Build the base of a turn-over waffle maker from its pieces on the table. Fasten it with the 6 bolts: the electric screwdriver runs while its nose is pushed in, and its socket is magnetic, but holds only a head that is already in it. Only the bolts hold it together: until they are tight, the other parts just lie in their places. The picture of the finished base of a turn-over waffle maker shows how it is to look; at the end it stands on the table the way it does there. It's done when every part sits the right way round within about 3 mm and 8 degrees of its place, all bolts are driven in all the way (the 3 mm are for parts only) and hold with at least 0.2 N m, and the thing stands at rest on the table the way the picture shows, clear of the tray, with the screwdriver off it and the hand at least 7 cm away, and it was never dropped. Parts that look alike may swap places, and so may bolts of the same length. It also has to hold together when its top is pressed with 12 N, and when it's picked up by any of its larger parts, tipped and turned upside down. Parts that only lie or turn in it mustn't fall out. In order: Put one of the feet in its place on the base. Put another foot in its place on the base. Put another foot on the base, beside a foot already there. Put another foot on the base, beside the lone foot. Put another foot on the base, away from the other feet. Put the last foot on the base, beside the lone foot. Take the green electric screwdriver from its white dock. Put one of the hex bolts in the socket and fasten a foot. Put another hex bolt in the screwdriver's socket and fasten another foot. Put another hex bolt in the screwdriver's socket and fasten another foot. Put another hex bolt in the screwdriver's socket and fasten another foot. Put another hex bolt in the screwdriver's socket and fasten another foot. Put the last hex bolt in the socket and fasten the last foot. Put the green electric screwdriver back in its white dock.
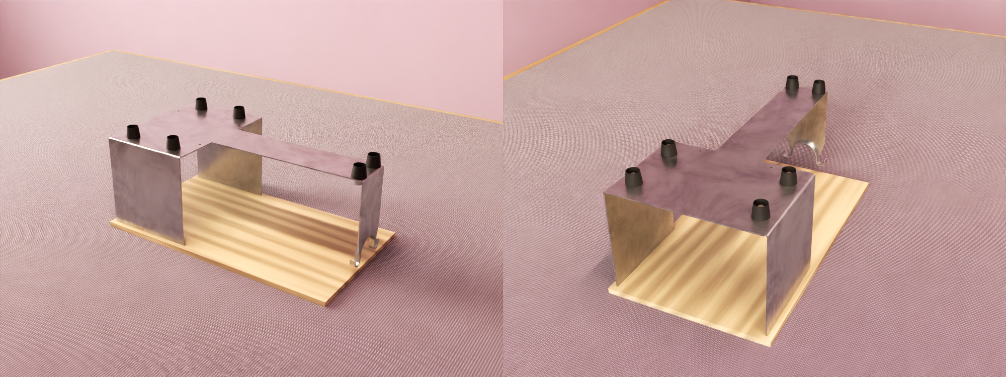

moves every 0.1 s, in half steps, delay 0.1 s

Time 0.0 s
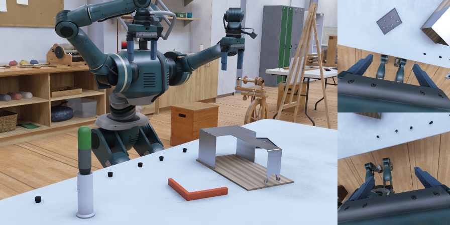C511 R478527642504600499437501422110e403497647 L566539678495600502435499424110e574517746

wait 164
B501499500
B504495500
B509490500
B514485500
B519480501
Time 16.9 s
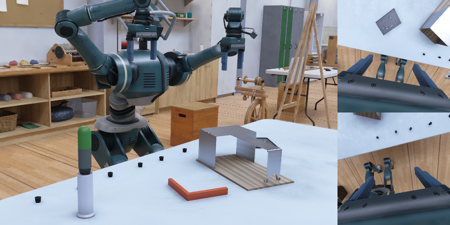C511 R478527641504600499437501422110e403497645 L566538677495600502435498424110e574517743

B523476501
B527472500
B529468500
B531466501
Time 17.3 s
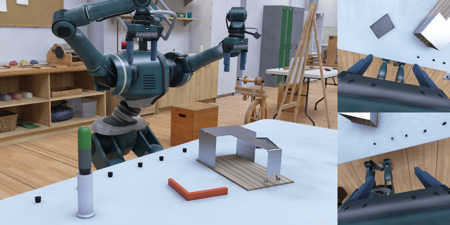C511 R479527626504600499437501422110e404497631 L567539662495600502435499424110e574517730

B533465501
B535463501
B535462501
B534463501
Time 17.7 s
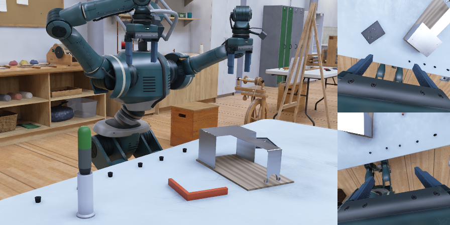C511 R480527605504600499437501422110e405497610 L568539642495600502435499424110e575517709

B532465500
B531467500
B528470501
B525473501
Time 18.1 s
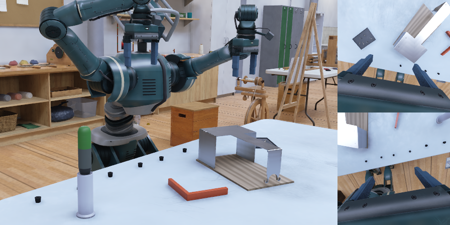C511 R481527584504600499438502422110e406497589 L568539621495600502435499424110e575517688

B522477500
B518481500
B513486500
B508491500
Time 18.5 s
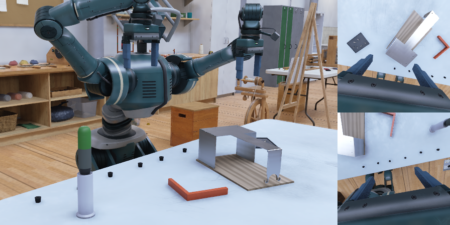C511 R481527571504600499438502422110e407497575 L569539608495600502435499424110e576517674

hold
hold
hold
hold
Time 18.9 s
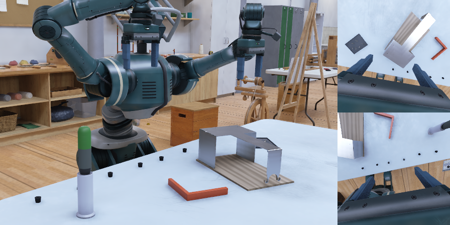C511 R482527567504600499438502422110e407497572 L569539604495600502436499424110e576517671

hold
hold
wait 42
R498500499
R492500493500502500500
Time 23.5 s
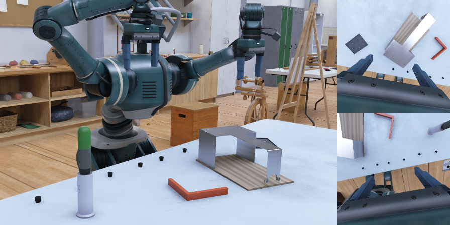C511 R481527567504600499438501422110e407497572 L569539604495600502436499424110e576517671

R482500484500506500500
R466502470500512500500
R450506459500516500460
R437512448500520500460e454534504
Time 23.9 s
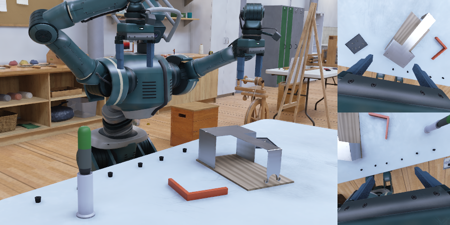C511 R478527563504600499434502425110e404499571 L569539604495600502435499424110e576517671

R428520443500522500460e447526521
R423528439499524502460e446522529
R426534438499524502460e454518531
R430538437499524502460e461508536
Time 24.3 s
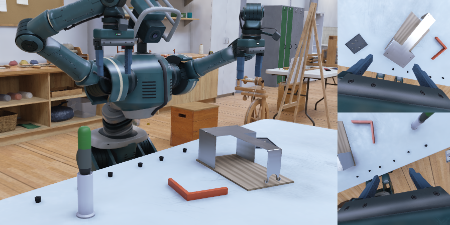C511 R461532549504600499422502438077e393506573 L569539604495600502435499424110e576517671

R434540438497526501460e471498539
R429544441497526501465e470510528
R424550442499526502500
R428558445500524500500
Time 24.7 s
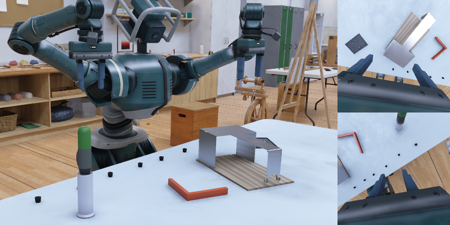C511 R446541535503600498411502454041e385509580 L569538604495600502436498424110e576517671

R435566447499524502500e476530509
R439570449497524501500
R443572450497526501500
R445576455499526502500
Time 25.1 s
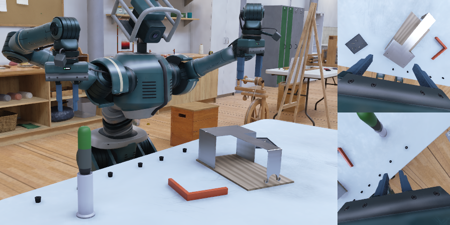C511 R431556524503600497405502470029e380516581 L569539604495600502436499424110e576517671

R448580460499524502500
R455582464500524500500
R462584467500526500500
R468590471497526501500
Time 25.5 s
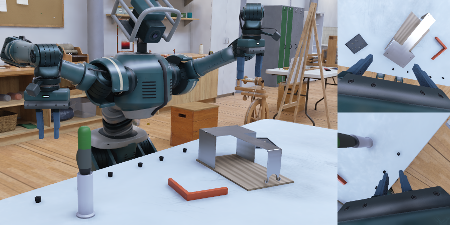C511 R421573515502600498401502489029e378520581 L569539604495600502435499424110e576517671

R475594475497524501500
R481594481500522500500
R487590487500522500500
R492580493497516501500
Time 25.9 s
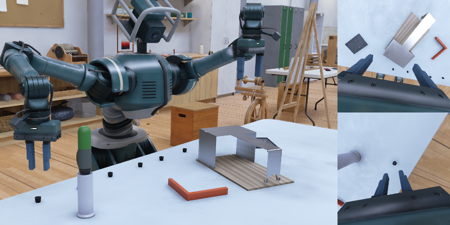C511 R415594509501600497400502506029e379523578 L569539604495600502436499424110e576517671

R495564496497512501500
R501544498500508500500
R501526496
hold
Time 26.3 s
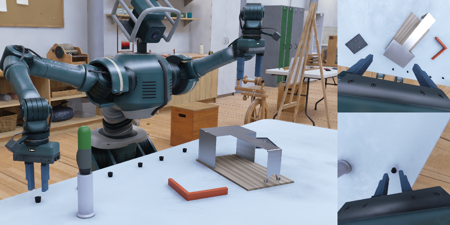C511 R414605508501600497401501515029e380526575 L569539604495600502436499424110e576517671

R500502500
hold
hold
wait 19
R500504500
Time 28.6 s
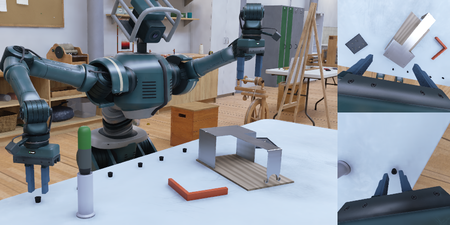C511 R414607508501600497401501515029e380527574 L569539604495600502436499424110e576517671

R499512497
R499518497
R500520500
R500516500
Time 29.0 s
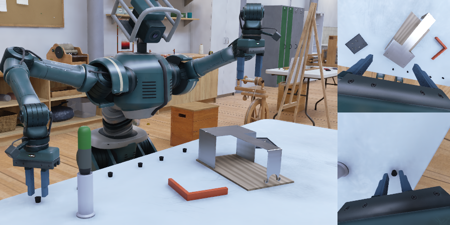C511 R414610508501600497401501515029e381527573 L569539604495600502436499424110e576517671

R500512500
R500508500
hold
R498502499
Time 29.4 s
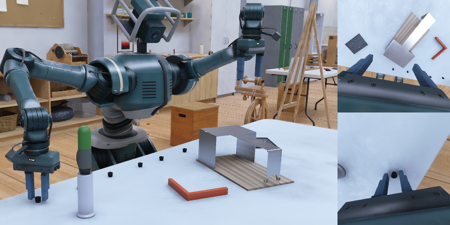C511 R414612508501600497401501515029e381528573 L569539604495600502436499424110e576517671

R498500499500500500483
R500500500
hold
hold
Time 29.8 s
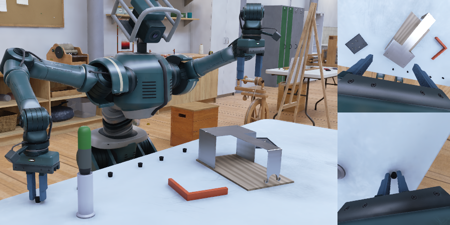C511 R414612508501600497401501515016e381528573 L569539604495600502436499424110e576517671

hold
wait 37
R500496500 L498500499497498501500
R499492502 L494502500494496504500
R501478503501500498500 L490506499491492510500e510498522
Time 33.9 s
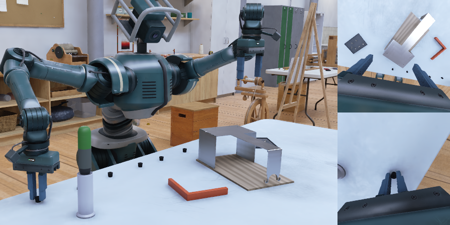C511 R414612508501600497401501515016e381528573 L569539604495600501436498423110e576517671

R506460502503500497500 L482512498484486516500e516496535
R514446509508500494500 L475516498481480521460
R525436521514500490500 L472520497477476526460
R539430529518500485500 L470520495476476530460
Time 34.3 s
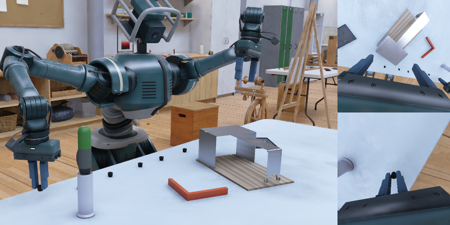C511 R415604509503600499401503515016e380527574 L565541603485598490445483418108e580518678

R553430538521500482500 L470520496475476532460e530538550
R565436544524500478500 L470520496477476532460
R576442550526500479500 L470520495478478535460
R583448554526500479500 L468518494480478536460
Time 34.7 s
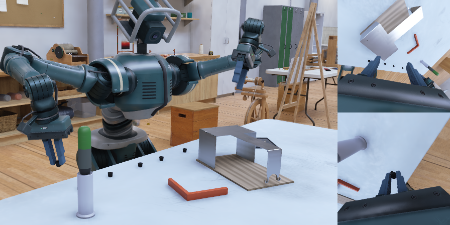C511 R426590516516598514402514516016e379526576 L559545602468589468467458415072e586526688

R585452555526500477500 L470518495480480536464
R585456555526500477500 L470518495481480538500
R588462558526500477500 L472518495481480540500
R588466558526500479500 L474518496483482541500
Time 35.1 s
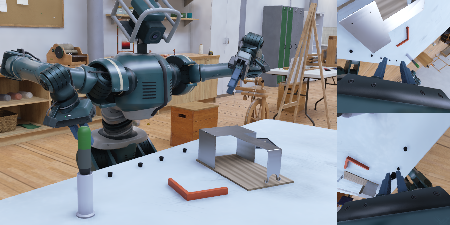C511 R446579530533588534406527520016e381529573 L552550601450569448498439421031e591537697

R588466560524500478500 L472516495483484541500
R588468560524500478500 L473516493484486541500
R590470559526500477500 L472516495486488542500e500548532
R593474558526500477500 L472514495486490542500
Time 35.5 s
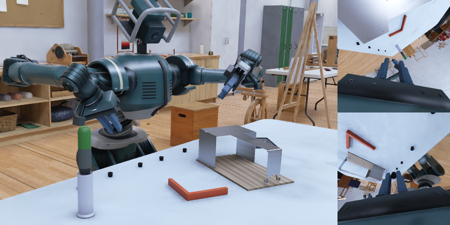C511 R465572543545575549411537526016e383534569 L546553600440545434527433430027e592549705

R592474559525500476500 L470512495486490544500
R590474559525502476500 L471510493486492544500
R590476559526502479500 L473510491486494544500
R591480557526500479500 L473508485489496541500
